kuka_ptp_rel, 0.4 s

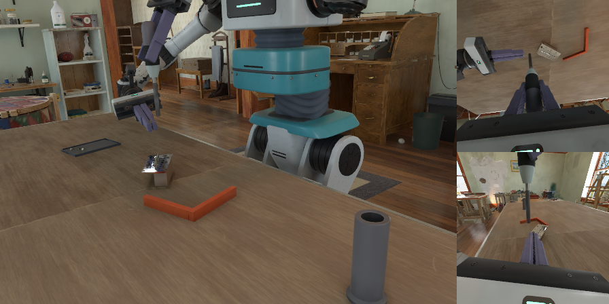R joints 34 55 -62 102 -39 36 -85, 434 -57 101, 18 95 -24, 97 -22 -15, 2. L joints 104 11 -84 110 76 -98 98, 440 -19 275, 50 0 -87, 0 100 0, 34. Torso joints 336. Base. Camera 829 835 323, -55 -78 -30, -81 59 -5

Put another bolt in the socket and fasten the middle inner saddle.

R: PTP_REL {A1 -3.40, A2 -4.34, A3 2.80, A4 -1.35, A5 0.25, A6 0.34, A7 -9.42}
R: GRIP(0.2)
L: GRIP(0.0)
